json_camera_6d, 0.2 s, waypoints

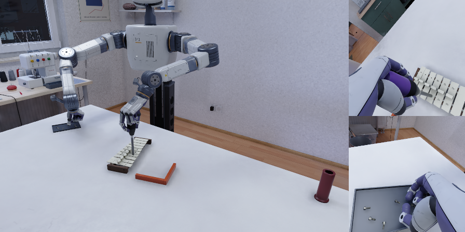R -603 47 1456, -33 86 38, 8 -38 92, 0, tips 17 36 106, 19 58 108, 6 44 74, -10 40 66, -21 39 59. L -185 48 1063, 1 93 38, 79 -24 57, 27, tips 15 -23 124, 23 -65 125, 7 -65 126, -10 -44 56, -22 -42 51. Base. Camera 617, 1 -93 -38
{"right": {"position": [-0.603, 0.047, 1.456], "rotation": [-0.942, -0.332, -0.058, 0.077, -0.379, 0.922], "gripper": 0.000, "thumb": [0.017, 0.036, 0.106], "index": [0.019, 0.058, 0.108], "middle": [0.006, 0.044, 0.074], "ring": [-0.010, 0.040, 0.066], "little": [-0.021, 0.039, 0.059]}, "left": {"position": [-0.185, 0.048, 1.063], "rotation": [-0.617, -0.290, 0.732, 0.787, -0.238, 0.569], "gripper": 0.027, "thumb": [0.015, -0.023, 0.124], "index": [0.023, -0.065, 0.125], "middle": [0.007, -0.065, 0.126], "ring": [-0.010, -0.044, 0.056], "little": [-0.022, -0.042, 0.051]}, "base": [0.000, 0.000, 0.000]}

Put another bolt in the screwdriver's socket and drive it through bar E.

{"right": {"position": [-0.603, 0.046, 1.456], "rotation": [-0.942, -0.332, -0.058, 0.077, -0.379, 0.922], "gripper": 0.000, "thumb": [0.018, 0.036, 0.106], "index": [0.018, 0.058, 0.108], "middle": [0.006, 0.043, 0.074], "ring": [-0.010, 0.040, 0.065], "little": [-0.021, 0.039, 0.059]}, "left": {"position": [-0.185, 0.048, 1.063], "rotation": [-0.479, -0.324, 0.816, 0.878, -0.185, 0.442], "gripper": 0.012, "thumb": [0.017, -0.058, 0.111], "index": [0.021, -0.049, 0.120], "middle": [0.006, -0.052, 0.120], "ring": [-0.010, -0.044, 0.056], "little": [-0.021, -0.042, 0.051]}, "base": [0.000, 0.000, 0.000]}
